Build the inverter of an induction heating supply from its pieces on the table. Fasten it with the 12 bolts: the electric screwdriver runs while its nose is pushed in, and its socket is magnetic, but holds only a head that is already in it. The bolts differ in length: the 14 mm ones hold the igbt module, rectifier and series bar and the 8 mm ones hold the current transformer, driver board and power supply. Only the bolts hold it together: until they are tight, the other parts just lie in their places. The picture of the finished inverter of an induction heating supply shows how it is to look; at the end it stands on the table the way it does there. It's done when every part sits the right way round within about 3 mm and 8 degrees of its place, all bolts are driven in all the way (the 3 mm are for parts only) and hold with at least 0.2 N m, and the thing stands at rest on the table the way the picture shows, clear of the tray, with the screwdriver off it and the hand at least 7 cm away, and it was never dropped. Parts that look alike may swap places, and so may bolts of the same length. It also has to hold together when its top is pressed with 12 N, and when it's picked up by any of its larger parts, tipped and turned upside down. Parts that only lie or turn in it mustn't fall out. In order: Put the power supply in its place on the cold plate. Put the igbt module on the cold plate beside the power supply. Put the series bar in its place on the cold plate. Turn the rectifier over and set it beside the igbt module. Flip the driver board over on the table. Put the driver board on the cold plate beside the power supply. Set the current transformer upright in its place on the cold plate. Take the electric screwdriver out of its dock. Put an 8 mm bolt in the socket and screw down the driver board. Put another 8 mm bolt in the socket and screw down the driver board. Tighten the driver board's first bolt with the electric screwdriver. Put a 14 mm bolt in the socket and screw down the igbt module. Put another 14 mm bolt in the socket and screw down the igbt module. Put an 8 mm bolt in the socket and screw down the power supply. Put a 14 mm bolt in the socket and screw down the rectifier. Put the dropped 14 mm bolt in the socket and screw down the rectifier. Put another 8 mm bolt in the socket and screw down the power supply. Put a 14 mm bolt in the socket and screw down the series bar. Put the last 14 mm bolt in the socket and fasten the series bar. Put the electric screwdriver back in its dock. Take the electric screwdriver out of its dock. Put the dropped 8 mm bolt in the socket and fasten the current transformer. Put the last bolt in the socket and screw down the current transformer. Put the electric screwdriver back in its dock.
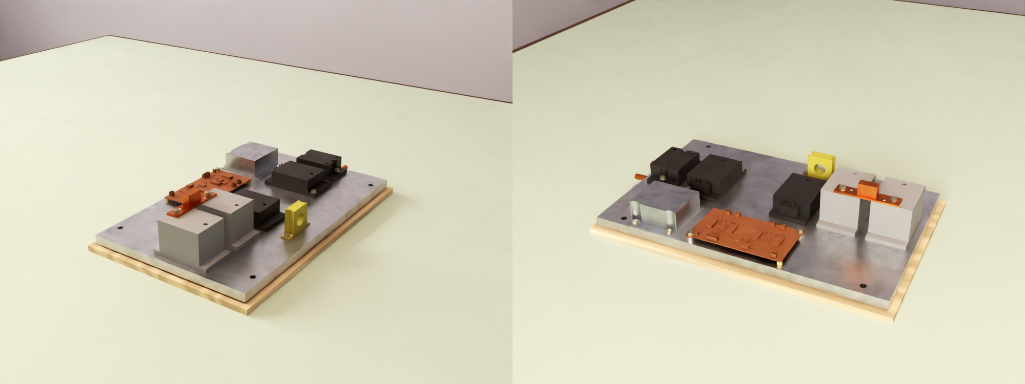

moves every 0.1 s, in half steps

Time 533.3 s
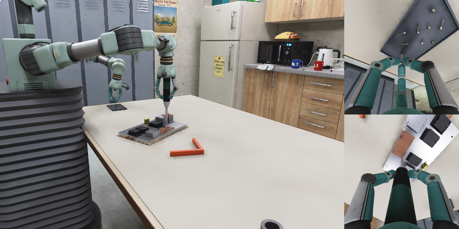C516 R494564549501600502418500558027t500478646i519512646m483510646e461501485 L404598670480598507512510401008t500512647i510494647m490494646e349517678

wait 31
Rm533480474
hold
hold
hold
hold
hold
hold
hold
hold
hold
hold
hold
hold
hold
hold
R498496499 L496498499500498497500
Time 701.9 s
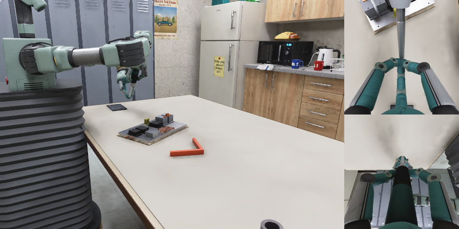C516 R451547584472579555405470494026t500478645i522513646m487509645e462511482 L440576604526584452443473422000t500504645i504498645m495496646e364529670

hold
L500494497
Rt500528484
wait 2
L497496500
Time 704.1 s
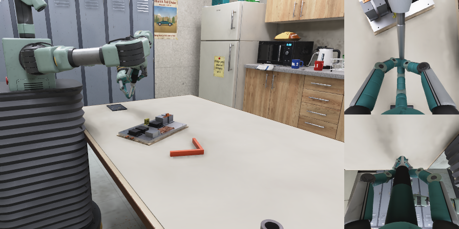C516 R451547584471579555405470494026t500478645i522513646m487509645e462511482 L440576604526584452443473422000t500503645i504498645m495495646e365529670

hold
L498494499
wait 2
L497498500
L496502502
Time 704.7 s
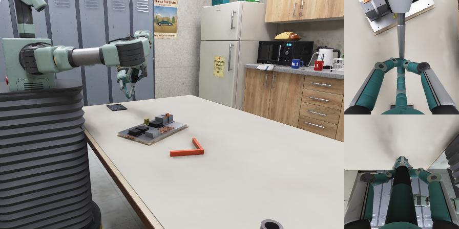C516 R451547584472579555405470494026t500478645i522513646m487509645e462511482 L440575604526584452443473422000t500503645i504498645m495495646e365529670

L494506505
L491512509
L486520517
L482524526
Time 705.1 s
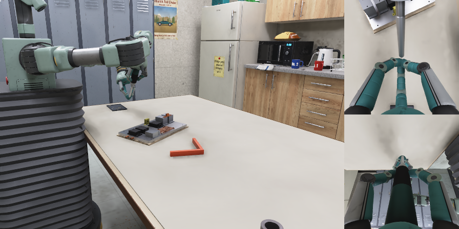C516 R451547584472579555405470494026t500478645i522513646m487509645e462511482 L439578605526584452443473422000t500503645i504499645m495495646e364530670

L479530534
L476532537
L479526529
L486514520
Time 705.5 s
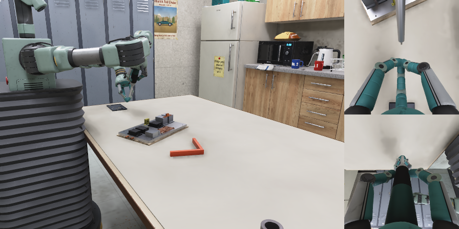C516 R451547584472579555405470494026t500478645i522513646m487509645e462511482 L436583611527583452443473422000t500503645i504499645m495495646e359532673

hold
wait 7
Rm533479470
hold
hold
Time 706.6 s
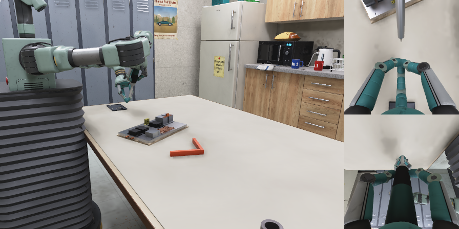C516 R451547584472579555405470494026t500478645i522513646m487509645e462511482 L436583611526584452443473422000t500503645i504499645m495495646e358533673

hold
Rm533480470
hold
hold
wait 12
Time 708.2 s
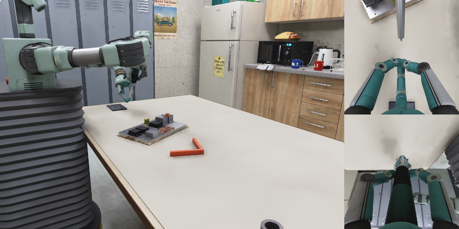C516 R451547584472579555405470494026t500478645i522513646m487509645e462511482 L436583611526584452443473422000t500503645i504499645m495495646e358533673

hold
hold
hold
hold
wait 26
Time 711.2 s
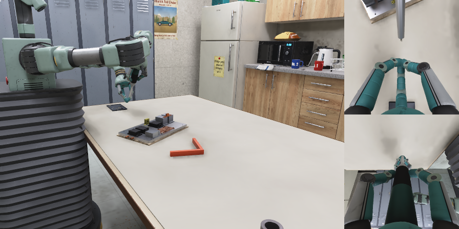C516 R451547584472579555405470494026t500478645i522513646m487509645e462511482 L436583611526584452443473422000t500503645i504499645m495495646e358533673

R501496496 L494498501t500474480i467518467m534522465
R502496490498500499500 L493498507t500484489i478512482m524515480
R511496478495500497500 L487498515502498501500t500500498i496501496m505505495
R518496464491500496500 L479498527504496505500t500508501i506496501m495499500
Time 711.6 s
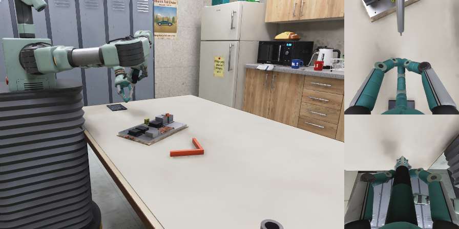C516 R452547583472580554405471494026t500478645i522513646m487509645e462511482 L435583613526584452444473422000t500506645i505498645m494496646e357533674

R528496446487500494500 L470500540509492509500t500508501i507495501m494497500
R537496426484500491500 L457502555514486515500t500515501i513491501m488493500
R546498410479500488500e485470455 L447504568518480520500t500513501i511492501m489494500
R552498397476500488500 L439508580523472526500i508495501
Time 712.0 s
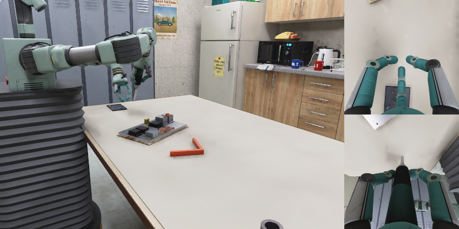C516 R459547571476585547403475497026t500478645i522513646m487509645e461508476 L428584622523589460452475416025t500521647i517490646m483490646e352530676

R556498393475500487500 L432512587527466531500
R559498392475498487500 L430512590532462535500
R559498392473498486500 L428514589535460534500
R559498392473498486500 L430516585534462531500
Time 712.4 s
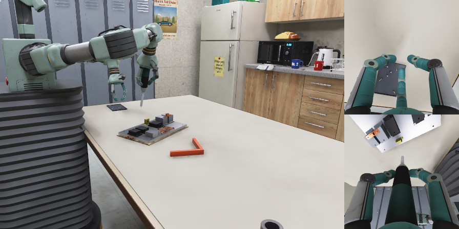C516 R469548554482592534402481499026t500478645i521513646m487509645e457504468 L417587637512597480474483405029t500523647i519489647m480489646e347524678

R559498392473500486500 L436520577535464527500
R560498390473500486500 L446524567528470522500
R559498392474500484500 L456526552525476517500
R557500394474500484500 L466526537518482513500
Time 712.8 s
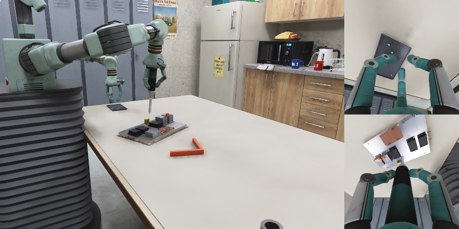C516 R479549536490597521401489501026t500478645i521513646m487509645e454501461 L409591648502600496492496400029t500523647i519489647m480489646e344520679

R555504401476500486500 L478524524511488508500
R546512413478500489500e488486482 L486518512
R539520427481500492500 L493514507
R528530446486500492500
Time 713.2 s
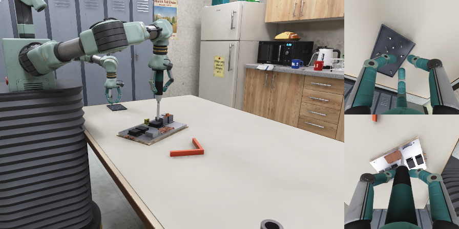C516 R486551523495599511400495502026t500478645i521513646m487509645e452499457 L407594650500600500496500400029t500523647i519489647m480489646e344521679

R518540464
R509548480
R502550490
R498546496498500499500i465477473
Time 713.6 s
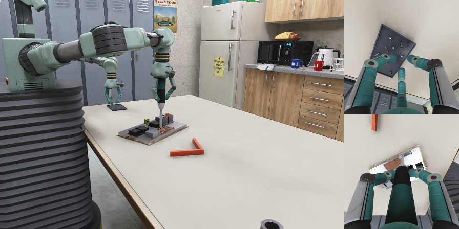C516 R489560518497600507400497502026t500478645i521513646m487509645e452502455 L407595650500600500496500400029t500523647i519489647m480489646e344521679

R497538500
R497526500
R497516500
hold
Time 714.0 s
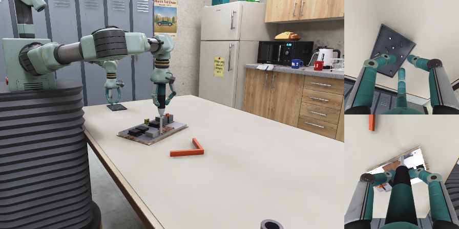C516 R489565518497600507400497502026t500478645i522512646m487509645e452504455 L407595650500600500496500400029t500523647i519489647m480489646e344521679

hold
hold
hold
hold
hold
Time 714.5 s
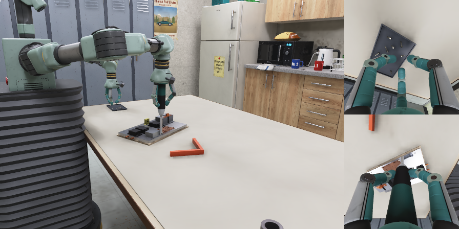C516 R489565518497600507400497502026t500478645i522512646m487509645e452505455 L407595650500600500496500400029t500523647i519489647m480489646e344521679

hold
hold
hold
hold
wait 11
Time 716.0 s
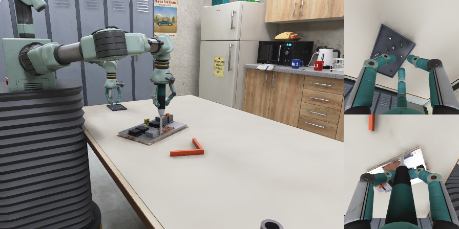C516 R489565518497600507400497502026t500478645i522512646m487509645e452505455 L407595650500600500496500400029t500523647i519489647m480489646e344521679

hold
Ri464478473
hold
hold
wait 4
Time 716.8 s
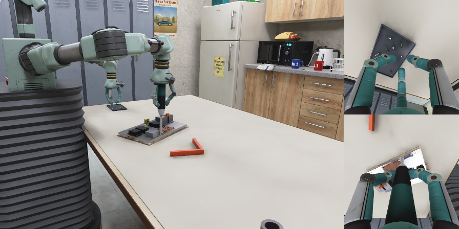C516 R489565518497600507400497502026t500478645i521513646m487509645e452505455 L407595650500600500496500400029t500523647i519489647m480489646e344521679

hold
hold
hold
hold
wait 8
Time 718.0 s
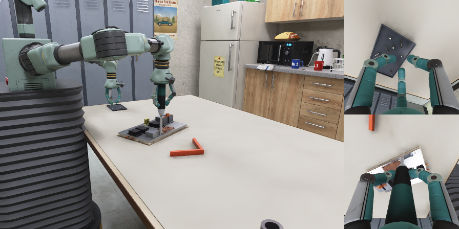C516 R489565518497600507400497502026t500478645i521513646m487509645e452505455 L407595650500600500496500400029t500523647i519489647m480489646e344521679

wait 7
Ri465477473
hold
hold
hold
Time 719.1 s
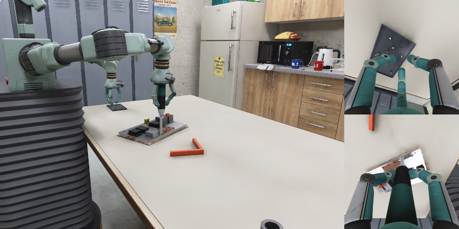C516 R489565518497600507400497502026t500478645i522512646m487509645e452505455 L407595650500600500496500400029t500523647i519489647m480489646e344521679

hold
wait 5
Lt500496500i497502500m502501501
R496496502m533479470 L498500499t500489500i491505500m509505501
R495496504 L498504499t500493497i491505496m509505496
